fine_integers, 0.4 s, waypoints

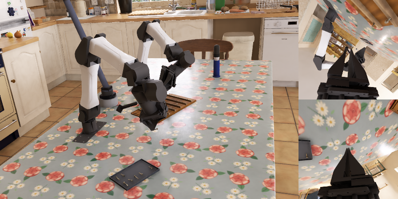R 383 -361 845, 28 33 -90, -11 95 31, 2. L 315 -84 883, -39 -87 -30, 88 -26 -40, 12. Camera 767 -1321 1389, -34 86 -38, 94 34 -7
38288,-36141,84515,-965,27998,4663,175,31474,-8378,88295,15850,15955,-15414,1211

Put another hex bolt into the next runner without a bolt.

36214,-25771,86589,-5452,25617,7293,0,30448,-11020,89449,15916,14935,-16879,1211
